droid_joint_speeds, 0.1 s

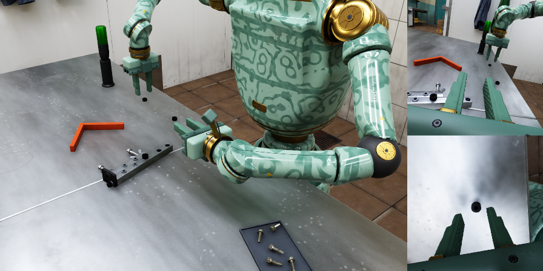R joints 101 86 -111 131 -131 87 -67, 349 -366 43, -1 1 -100, -100 0 1, 34. L joints 42 40 -45 99 149 -61 111, 468 50 130, -3 -100 -4, -100 3 0, 26. Torso joints 238. Base. Camera 951 760 613, -52 -68 -51, -79 61 0

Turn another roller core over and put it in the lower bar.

[0.00, 0.01, 0.00, 0.01, -0.01, 0.01, 0.00, 0.69, 0.04, -0.07, -0.06, 0.00, -0.08, 0.09, 0.01, 0.77, 0.000, 0.000, 0.000, 0.00]
